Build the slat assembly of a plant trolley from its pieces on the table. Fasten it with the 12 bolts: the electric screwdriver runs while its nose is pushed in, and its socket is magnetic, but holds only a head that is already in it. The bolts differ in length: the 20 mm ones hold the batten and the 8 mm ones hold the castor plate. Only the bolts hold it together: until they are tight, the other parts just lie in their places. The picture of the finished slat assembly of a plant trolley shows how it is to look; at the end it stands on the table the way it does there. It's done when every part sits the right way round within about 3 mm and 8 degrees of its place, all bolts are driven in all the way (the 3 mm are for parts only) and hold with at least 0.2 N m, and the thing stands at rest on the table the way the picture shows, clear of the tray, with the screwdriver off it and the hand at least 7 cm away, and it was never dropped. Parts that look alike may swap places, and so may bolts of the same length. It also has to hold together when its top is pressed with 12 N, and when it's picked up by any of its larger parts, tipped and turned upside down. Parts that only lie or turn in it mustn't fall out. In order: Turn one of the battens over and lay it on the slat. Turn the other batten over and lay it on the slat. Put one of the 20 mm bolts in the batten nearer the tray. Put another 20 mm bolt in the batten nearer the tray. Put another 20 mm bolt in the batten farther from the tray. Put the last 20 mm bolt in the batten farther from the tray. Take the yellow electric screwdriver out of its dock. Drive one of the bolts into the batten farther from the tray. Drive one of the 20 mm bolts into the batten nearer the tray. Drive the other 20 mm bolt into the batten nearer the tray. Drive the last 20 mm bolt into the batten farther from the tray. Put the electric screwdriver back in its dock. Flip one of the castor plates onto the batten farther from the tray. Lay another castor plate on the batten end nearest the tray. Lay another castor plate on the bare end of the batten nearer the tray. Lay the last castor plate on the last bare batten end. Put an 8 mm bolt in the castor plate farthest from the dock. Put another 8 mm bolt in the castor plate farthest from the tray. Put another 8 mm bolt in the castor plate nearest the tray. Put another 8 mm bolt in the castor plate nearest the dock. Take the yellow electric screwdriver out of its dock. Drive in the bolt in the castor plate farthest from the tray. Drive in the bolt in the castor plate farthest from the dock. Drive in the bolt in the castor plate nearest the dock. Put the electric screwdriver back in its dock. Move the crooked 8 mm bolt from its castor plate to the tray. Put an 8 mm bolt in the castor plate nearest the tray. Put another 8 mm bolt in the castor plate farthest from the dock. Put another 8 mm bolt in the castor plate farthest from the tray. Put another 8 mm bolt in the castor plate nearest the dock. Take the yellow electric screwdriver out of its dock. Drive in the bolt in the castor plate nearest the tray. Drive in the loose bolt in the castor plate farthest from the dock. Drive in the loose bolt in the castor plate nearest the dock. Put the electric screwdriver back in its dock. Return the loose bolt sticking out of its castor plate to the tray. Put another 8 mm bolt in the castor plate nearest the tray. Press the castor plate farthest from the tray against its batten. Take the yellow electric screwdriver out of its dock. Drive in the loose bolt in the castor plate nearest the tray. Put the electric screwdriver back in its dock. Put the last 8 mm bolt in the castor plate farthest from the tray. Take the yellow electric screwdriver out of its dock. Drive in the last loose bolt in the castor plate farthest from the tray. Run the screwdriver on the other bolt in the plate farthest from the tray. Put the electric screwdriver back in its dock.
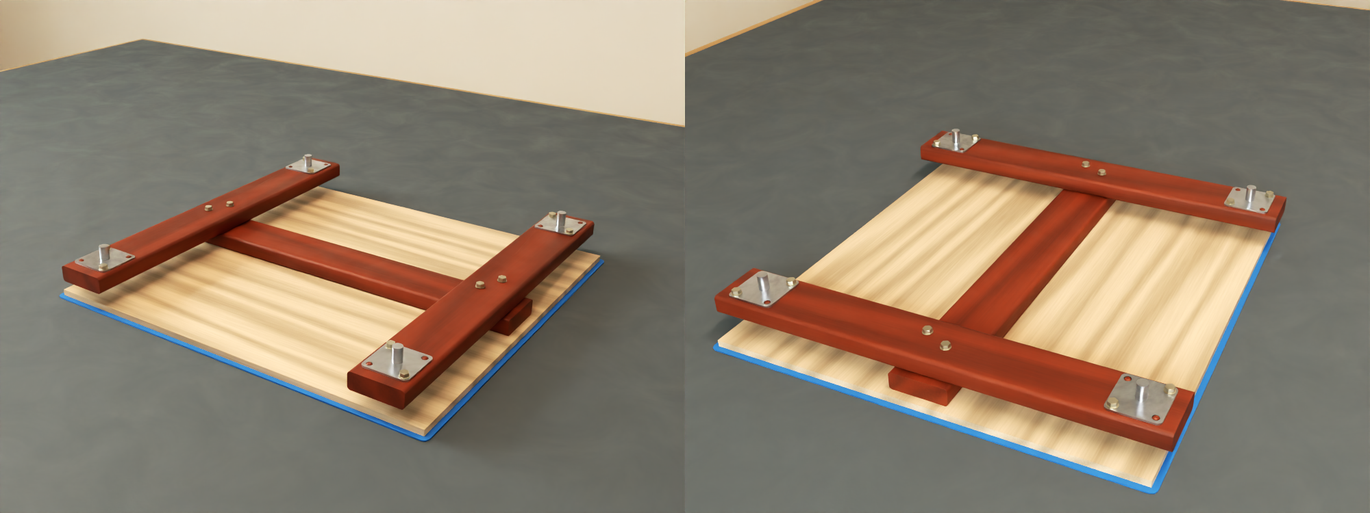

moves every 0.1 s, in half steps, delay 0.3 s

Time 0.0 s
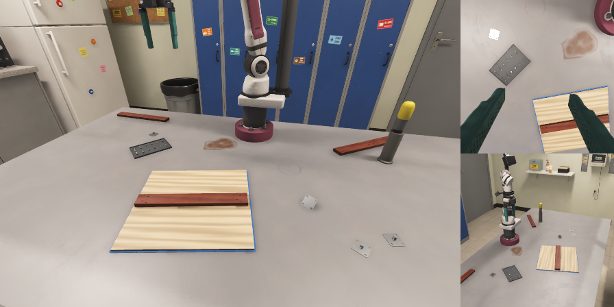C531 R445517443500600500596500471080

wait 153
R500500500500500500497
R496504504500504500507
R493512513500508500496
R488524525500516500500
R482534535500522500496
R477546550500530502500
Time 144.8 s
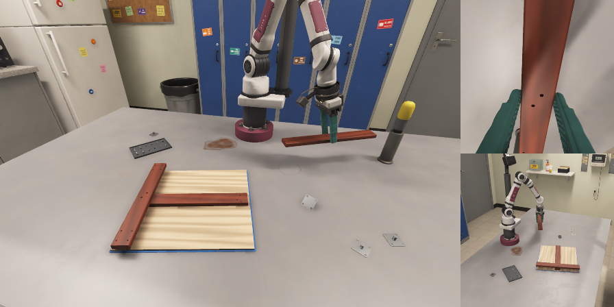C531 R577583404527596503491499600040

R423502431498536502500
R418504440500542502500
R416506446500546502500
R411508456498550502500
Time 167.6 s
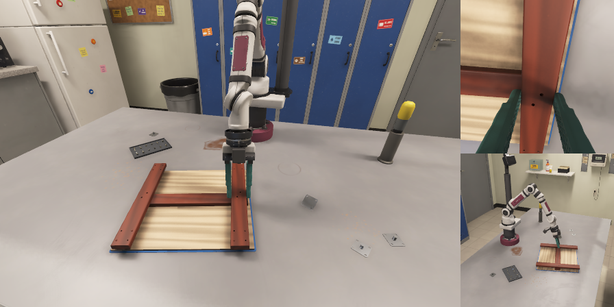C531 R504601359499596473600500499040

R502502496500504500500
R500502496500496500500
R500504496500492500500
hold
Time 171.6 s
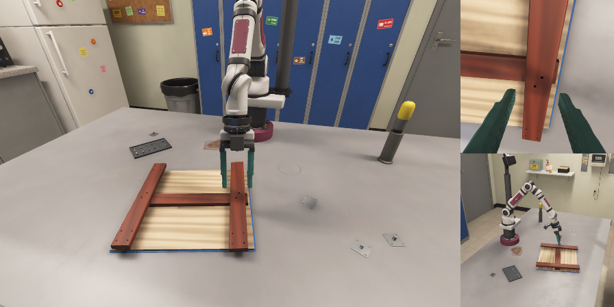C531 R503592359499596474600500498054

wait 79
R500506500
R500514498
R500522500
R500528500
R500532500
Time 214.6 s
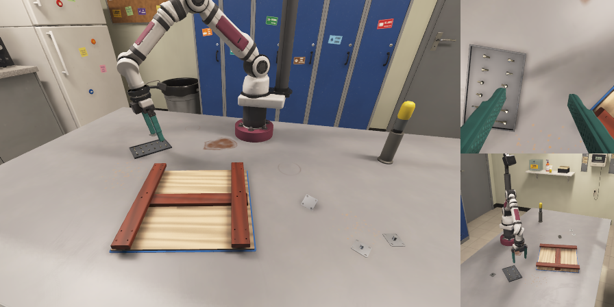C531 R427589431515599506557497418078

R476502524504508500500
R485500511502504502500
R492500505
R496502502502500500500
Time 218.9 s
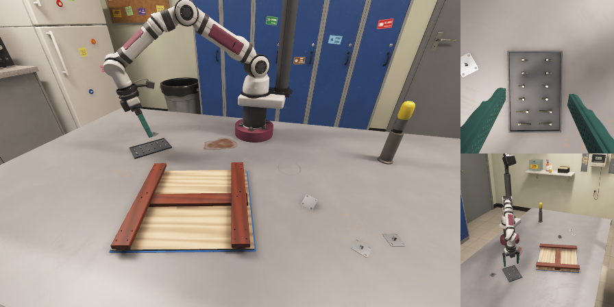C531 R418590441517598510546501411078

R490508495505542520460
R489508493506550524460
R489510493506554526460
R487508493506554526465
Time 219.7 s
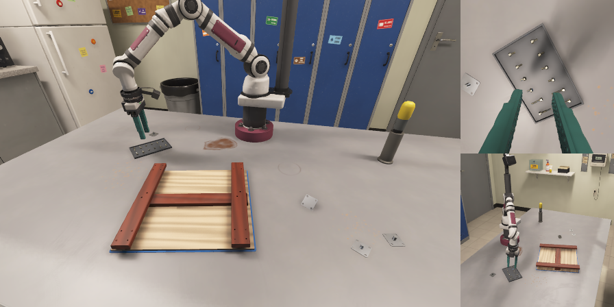C531 R414593439498599512493512401030

R490510495504552526500
R490512495504550524500
R492516497503544520500
R492520497503536518500
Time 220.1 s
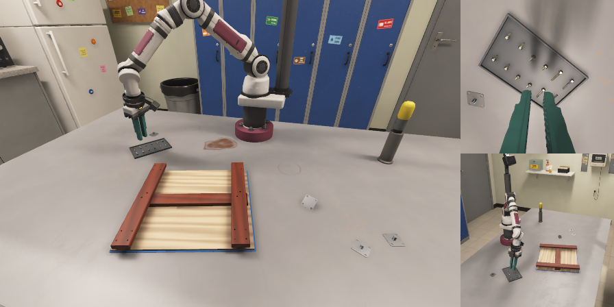C531 R411595438486597519453510412015

R494522498503524514500
R496520498501516510500
R498516498
R498510498500504502500
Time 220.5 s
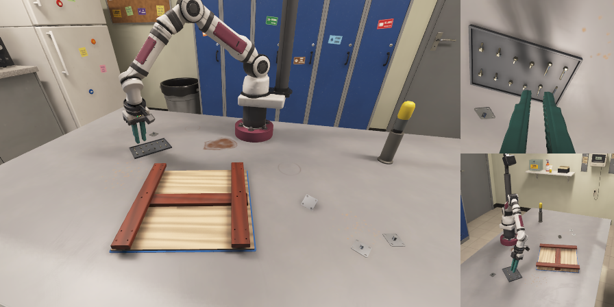C531 R409599437478593529425503434015

R498506500
hold
hold
R500500502
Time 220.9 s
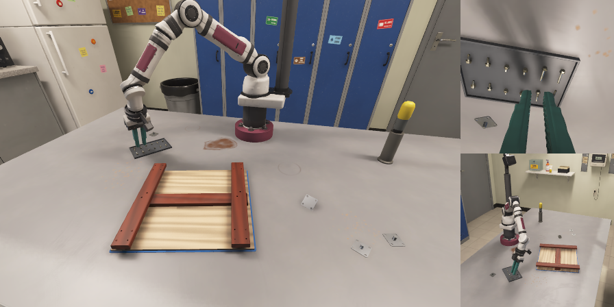C531 R409602437477592530421500439015

hold
hold
hold
hold
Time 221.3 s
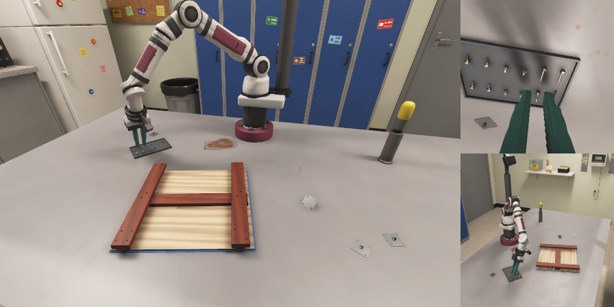C531 R409602437477592530421500439015

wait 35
R500500500500500500497
hold
R498502502
R494506504500502500500
R490506507500504500500
R490506507
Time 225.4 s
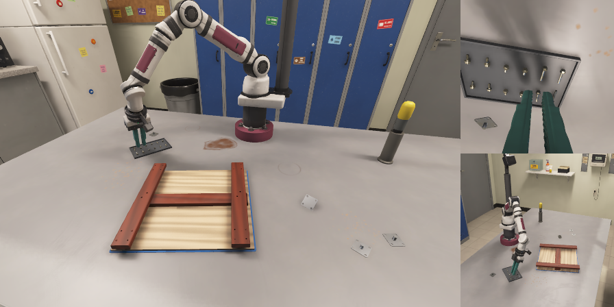C531 R409602437477592530421500439012

R492508507500502500503
R494508504
R498508502
R500506502500500500495
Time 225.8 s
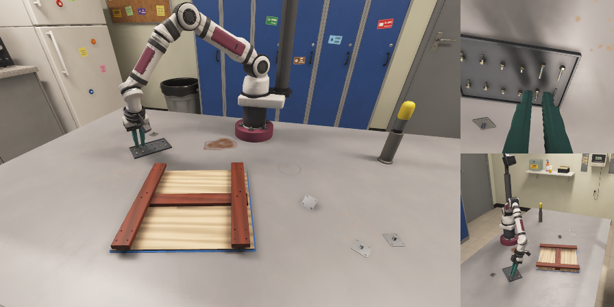C531 R407604439478593531420500440012

R500506502
hold
hold
hold
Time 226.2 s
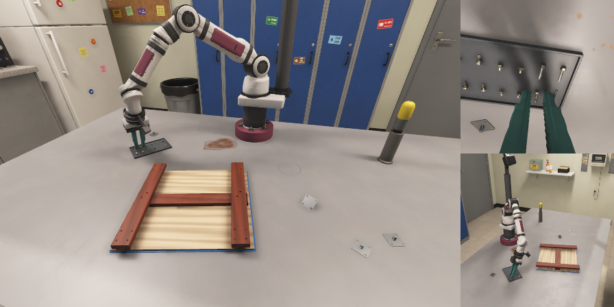C531 R406605439478593531420500441010

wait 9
R502502498
R500504498
R500504500
R500504502
R500506502
R500506502
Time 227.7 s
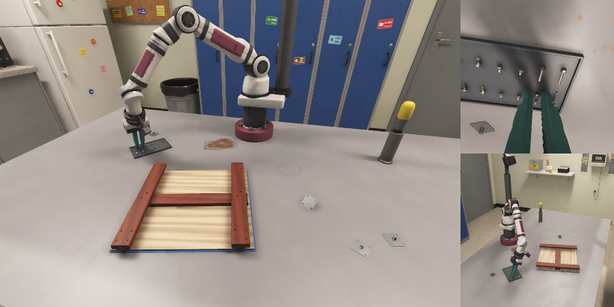C531 R406606439478593531420500441010

R500500500
hold
hold
hold
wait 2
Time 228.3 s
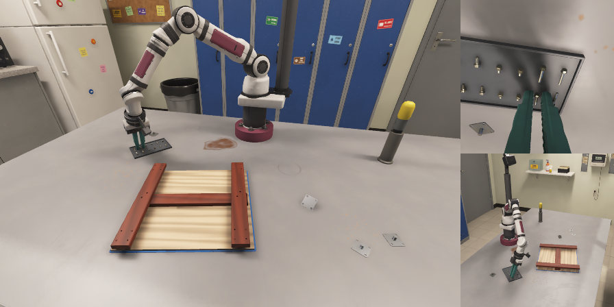C531 R406607439478593531420500441010

hold
hold
hold
R498502500
hold
hold
R500504500500500500491
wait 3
R500504502
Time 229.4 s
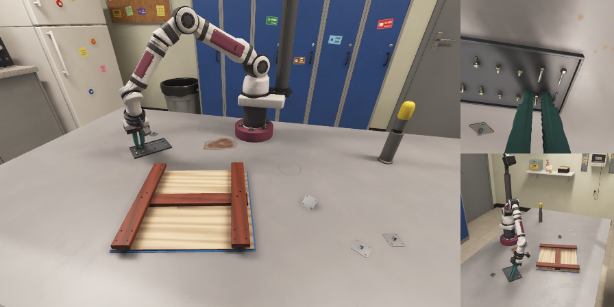C531 R406607439478593531420500440006

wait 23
R500502500
R500496500
R500490498
R506482494496502498500
R511476487492502495500
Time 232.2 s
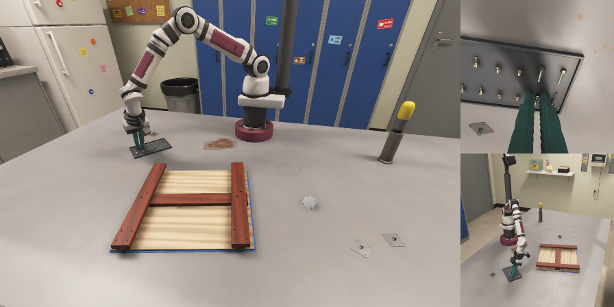C531 R406606439478593531420500440006

R516474473485502489500
R519472455479502481500
R530476434468502476500
R538480413460500471500
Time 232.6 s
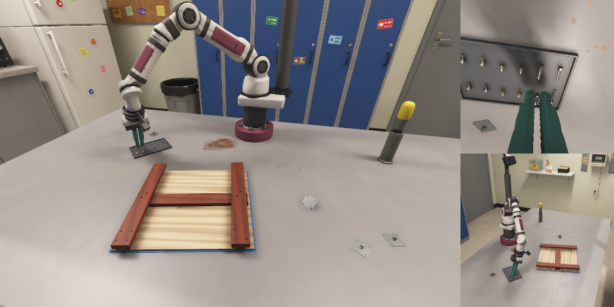C531 R408602436481595525419500441006

R541484397452500467500
R542486389446500466500
R542482385441500464500
R542478381441500464500
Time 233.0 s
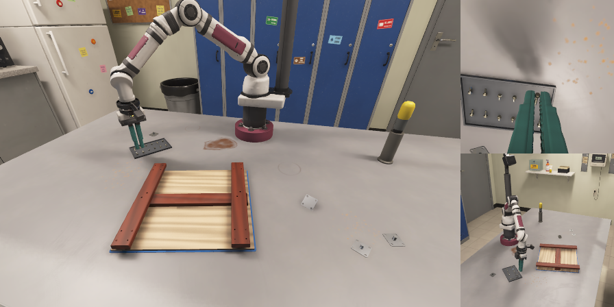C531 R415597419501600500418501442006

R540478381441500464500
R538478383441500464500
R535482389442500466500
R531488398446502468500
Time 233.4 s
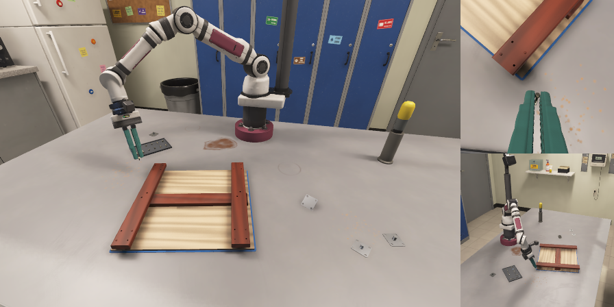C531 R423594397522591466418498443006

R522496416452502471500
R516504435462502479500
R513512455473502486500
R512518471483502489500
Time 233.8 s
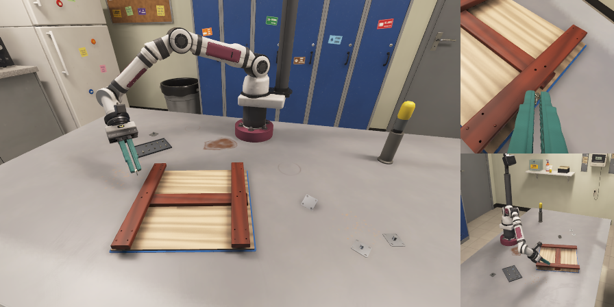C531 R431591373543561433418496444006

R507518485492502495500
R502514496
hold
R502502500
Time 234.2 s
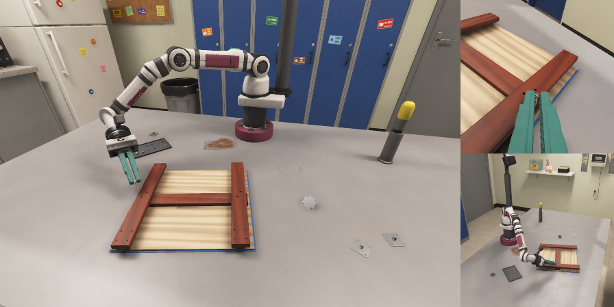C531 R433594366547548426417495445006

hold
hold
hold
hold
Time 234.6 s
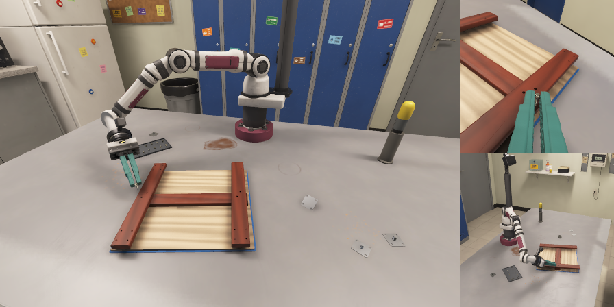C531 R433595366546548425416495445006

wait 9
R502500498
R506500494
R509500487
R513500483
R515500479
R515502479
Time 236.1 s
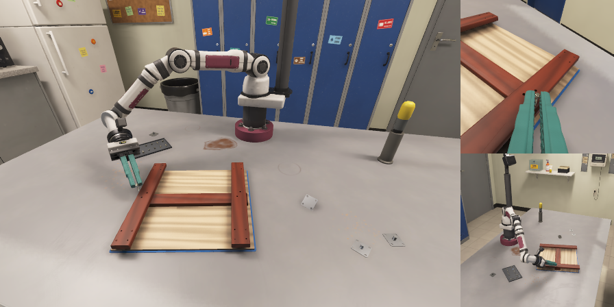C531 R434595365546548425416495445006

R511502483
R507504489
R506506494
hold
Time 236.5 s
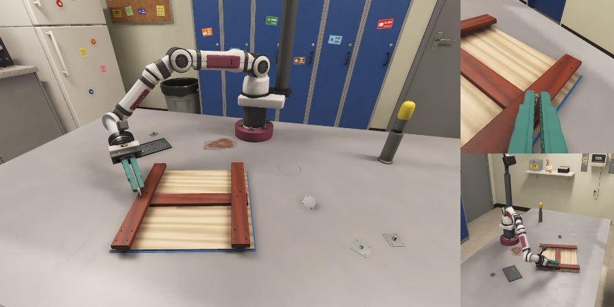C531 R437595360546548425417495445006

R500504500
hold
R500502500
R500502500
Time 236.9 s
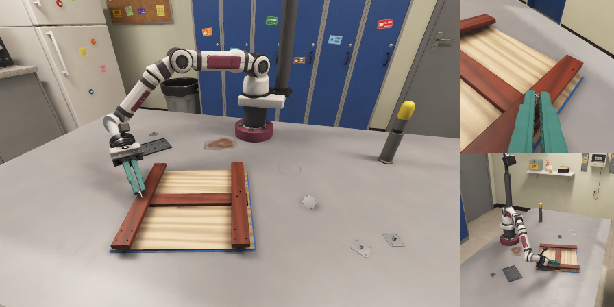C531 R438596359546548425416495445006

R500504500
hold
R500502500
hold
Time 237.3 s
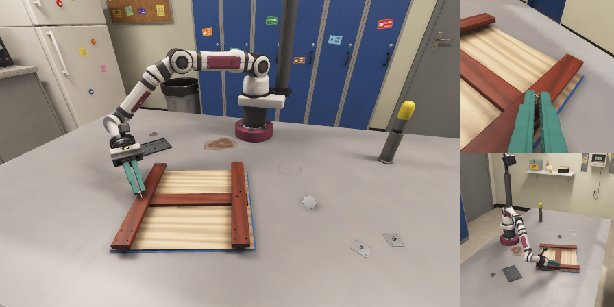C531 R438597359546548425416495445006

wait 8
R500502500
R500504500
R500506500
R500506500500500500515
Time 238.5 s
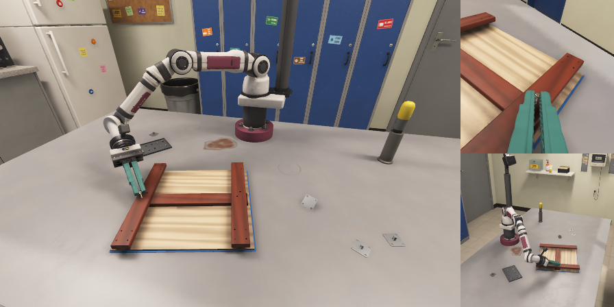C531 R438597359546548425416495445006

R500502500500500500506
R500500500
hold
hold
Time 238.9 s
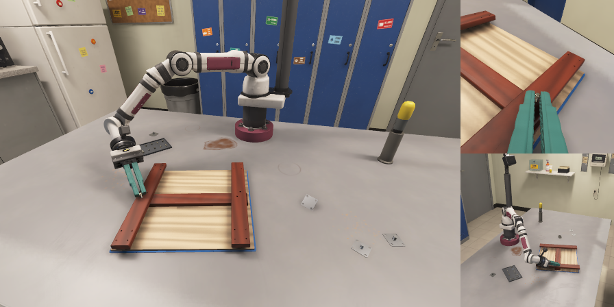C531 R438598359546548425417495445019

hold
hold
R500496500
R500492498
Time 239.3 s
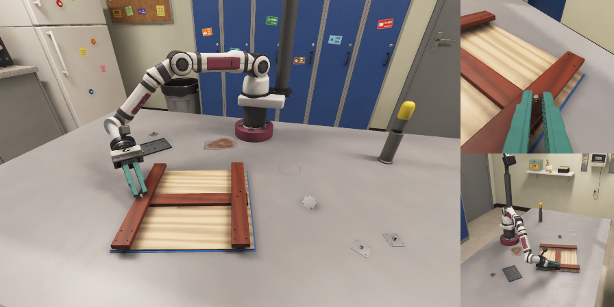C531 R438598359546548425416495445012

R498488502500500500504
R495486508
R489488517
R487490521
R487494519
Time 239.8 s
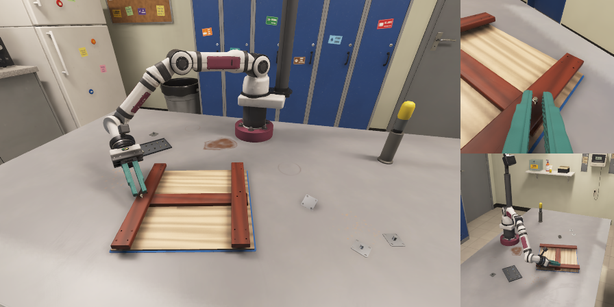C531 R437597359546548425416495445012

R491498513
R494500506
R496498502500500500503
hold
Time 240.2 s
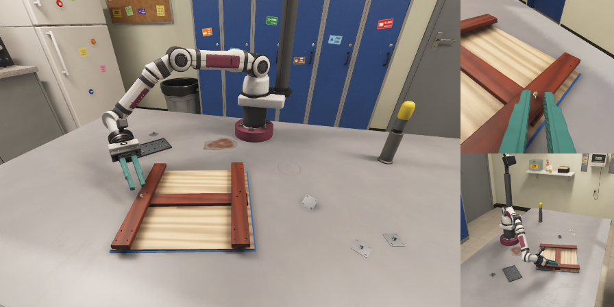C531 R435594364546548425416495445016

R500500500
hold
R500500500500500500503
R500500500500500500495
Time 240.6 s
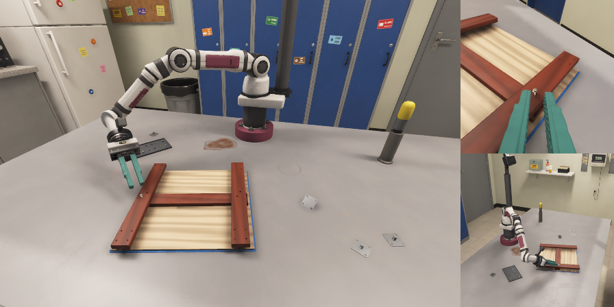C531 R434594364546548425416495445016

hold
hold
hold
hold
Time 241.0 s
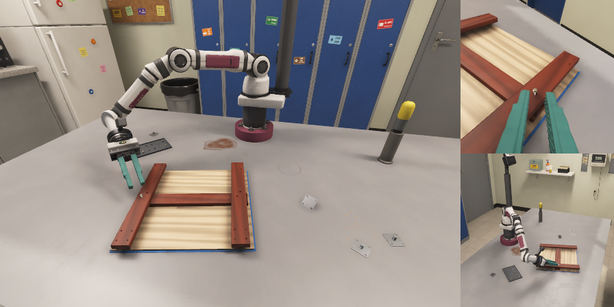C531 R434594364546548425416495445014

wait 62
R500496500
R500488502
R498484506504500502500
R497482514508500505500
R492484527517500509500
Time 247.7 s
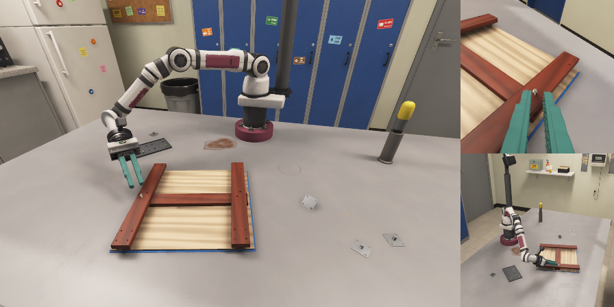C531 R434594364546548425416495445014

R487486541527500514500
R482494557537502519500
R479504574546502523500
R476512584550502527500
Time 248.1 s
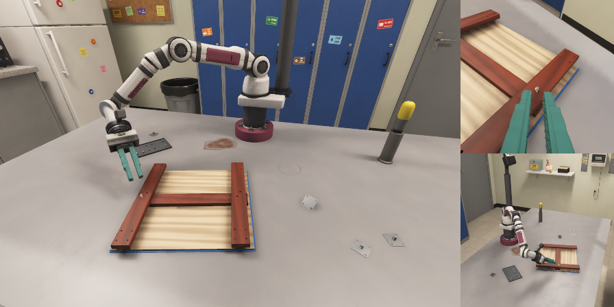C531 R433590370542559431416496445014

R474514590554502530500
R474516594556502532500
R473518598556502530500
R471518598556502530500
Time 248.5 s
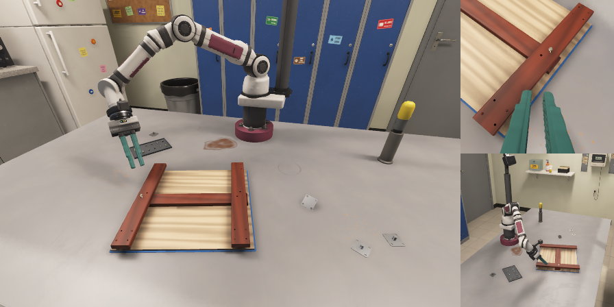C531 R428591387527586456416499446014

R470516594556502530500
R470514590554502530500
R468514584552502530500
R469516574544502527500
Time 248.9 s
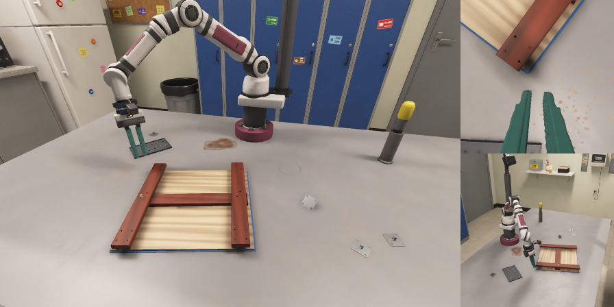C531 R423595405509599488415501448014

R472518560538502523500
R481520543529500518500
R488520529519500515500
R493518515511500509500
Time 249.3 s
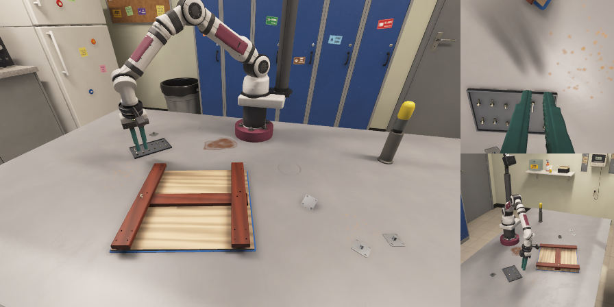C531 R416598422489597520414501450014

R496514506506500504500
R498508502
R500504502
hold
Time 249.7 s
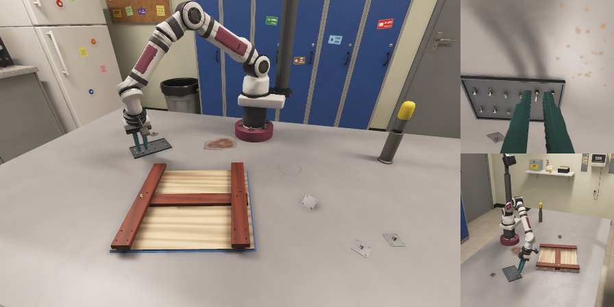C531 R414602427481593532413500450014

hold
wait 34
R500500500500500500496
R498502502
R496504504
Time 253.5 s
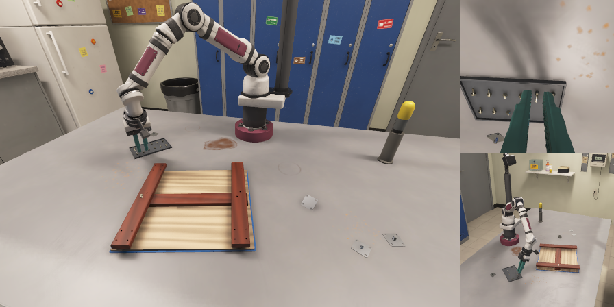C531 R414602427481593533413500450014

R495506508
R493510513
R493512513
R495512510
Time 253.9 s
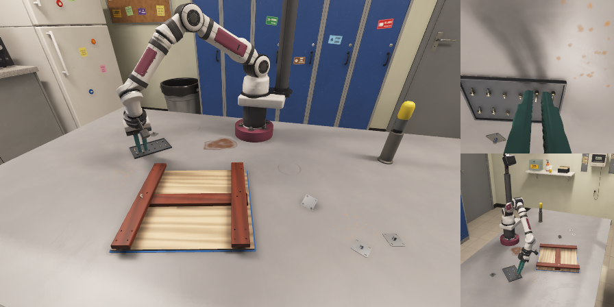C531 R413603428481593533413500450010

R498512506
R500510502
R500508500
R500506500
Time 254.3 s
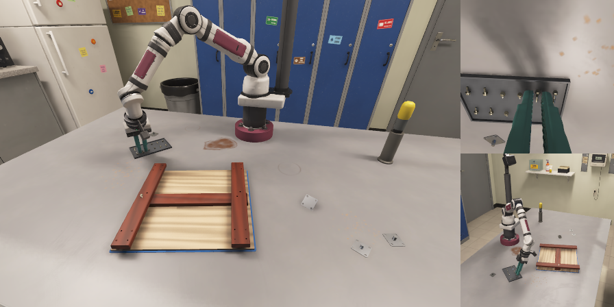C531 R412606431481593533413500450010

hold
R500504500500500500490
hold
hold
hold
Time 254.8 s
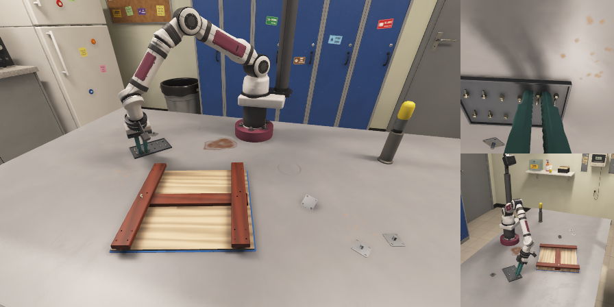C531 R412607431481593533413500450010

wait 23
R500502502
R500496502
R500490500
R504482494496500498500
R507478485492500495500
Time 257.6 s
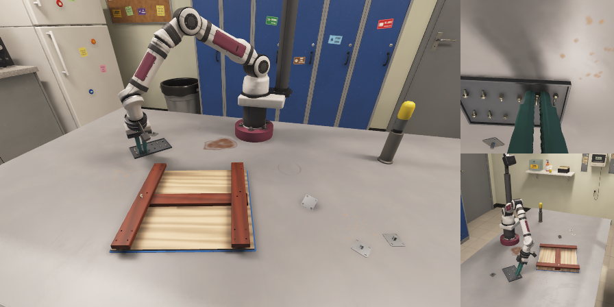C531 R412607431481593533414500450006

R512474475485500487500
R519474463477502482500
R526476444466502474500
R531480428458500471500
